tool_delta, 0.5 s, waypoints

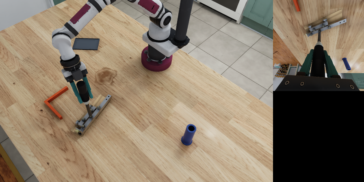R -204 743 522, 21 92 -34, 85 0 53, 33. Camera 940, 0 80 60, 100 0 0

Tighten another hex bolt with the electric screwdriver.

R502500506500500500487
